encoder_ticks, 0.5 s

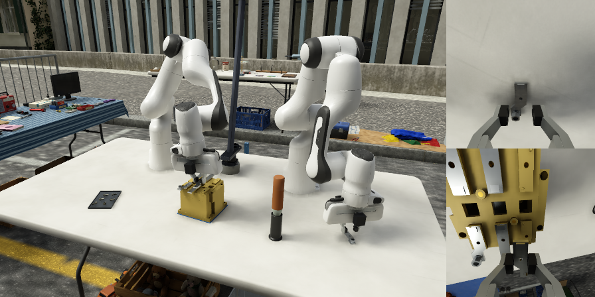R joints -81 -27 124 124 44 45 22, 454 45 164, -4 13 -99, 14 98 13, 17. L joints -30 17 -4 155 9 8 -13, 378 586 34, 0 0 -100, -49 87 0, 30. Camera 1435 523 689, -87 -34 -35, -36 93 0
1129,1741,3461,3459,2546,2556,2302,17,1711,2245,2005,3816,2149,2134,1902,30

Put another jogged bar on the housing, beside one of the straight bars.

1136,1662,3483,3409,2492,2579,2364,7,1711,2245,2005,3816,2149,2134,1902,30
